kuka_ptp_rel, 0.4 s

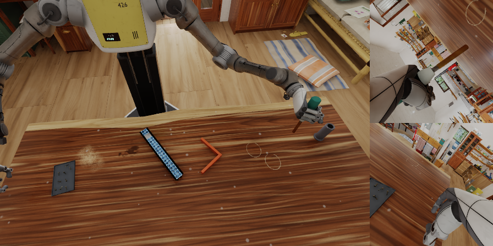R joints 16 64 -27 93 52 -48 24, 626 -528 78, -2 2 -100, 100 1 -2, 16, tips 16 28 122, 18 74 122, 7 47 76, -11 44 67. L joints 1 39 32 94 68 -27 -120, 597 763 262, 69 72 0, -72 69 0, 0, tips 22 -63 116, 21 -39 75, 6 -39 74, -10 -35 69. Torso joints 765. Base. Camera 954 203 869, -56 4 -83, 11 99 -2

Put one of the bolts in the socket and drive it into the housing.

R: PTP_REL {A1 -0.55, A2 -7.52, A3 -1.38, A4 5.58, A5 -12.76, A6 -7.35, A7 14.39}
R: GRIP(11.3)
R: SET_thumb({thumb_x 0.5, thumb_y 2.7, thumb_z -0.1})
R: SET_index({index_x 0.4, index_y -2.5, index_z 0.1})
R: SET_middle({middle_x 0.0, middle_y 0.1, middle_z -2.8})
R: SET_ring({ring_x 0.0, ring_y 1.0, ring_z -2.2})
